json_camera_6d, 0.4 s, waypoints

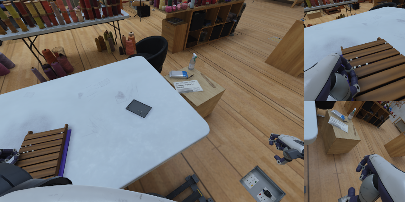R 516 216 545, 0 65 76, 21 -74 64, 26, tips 16 18 107, 16 76 107, 6 44 75, -10 40 66, -21 39 59. L -634 283 605, 50 46 73, 24 74 -63, 0, tips 19 -41 106, 19 -53 107, 7 -45 63, -11 -43 56, -22 -42 51. Base. Head 12 49. Camera 683, 0 -65 -76
{"right": {"position": [0.516, 0.216, 0.545], "rotation": [-0.977, -0.164, 0.137, 0.214, -0.741, 0.637], "gripper": 0.026, "thumb": [0.016, 0.018, 0.107], "index": [0.016, 0.076, 0.107], "middle": [0.006, 0.044, 0.075], "ring": [-0.010, 0.040, 0.066], "little": [-0.021, 0.039, 0.059]}, "left": {"position": [-0.634, 0.283, 0.605], "rotation": [0.830, -0.492, -0.261, 0.239, 0.738, -0.631], "gripper": 0.000, "thumb": [0.019, -0.041, 0.106], "index": [0.019, -0.053, 0.107], "middle": [0.007, -0.045, 0.063], "ring": [-0.011, -0.043, 0.056], "little": [-0.022, -0.042, 0.051]}, "base": [0.000, 0.000, 0.000], "head": [0.211, 0.862]}

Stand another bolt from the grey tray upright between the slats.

{"right": {"position": [0.516, 0.216, 0.545], "rotation": [-0.977, -0.164, 0.137, 0.214, -0.741, 0.637], "gripper": 0.026, "thumb": [0.017, 0.018, 0.107], "index": [0.016, 0.076, 0.107], "middle": [0.006, 0.044, 0.074], "ring": [-0.010, 0.041, 0.066], "little": [-0.021, 0.040, 0.060]}, "left": {"position": [-0.634, 0.287, 0.609], "rotation": [0.831, -0.492, -0.260, 0.239, 0.738, -0.631], "gripper": 0.000, "thumb": [0.019, -0.046, 0.102], "index": [0.020, -0.049, 0.105], "middle": [0.007, -0.044, 0.063], "ring": [-0.011, -0.043, 0.056], "little": [-0.021, -0.041, 0.052]}, "base": [0.000, 0.000, 0.000], "head": [0.209, 0.862]}
